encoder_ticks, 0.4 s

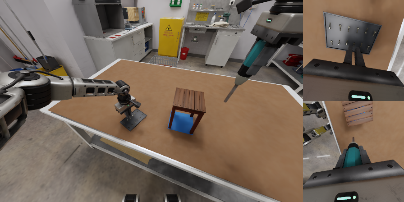R joints 123 58 -94 99 -68 110 -29, 403 -288 399, 0 0 -100, 96 -28 0, 34. L joints 84 23 -114 70 -86 63 -83, 514 142 31, -1 0 -100, -75 66 0, 9. Torso joints 416. Base. Head 0 44. Camera 122 0 533, 72 0 -70, 0 -100 0
3443,2704,974,3177,1270,3298,1716,34,3000,2306,746,2850,1065,2764,1102,9,416,0,0,2048,2047,2550

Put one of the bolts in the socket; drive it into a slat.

3444,2704,975,3177,1271,3300,1717,1,2978,2295,744,2826,1059,2749,1085,10,416,0,0,2048,2047,2549
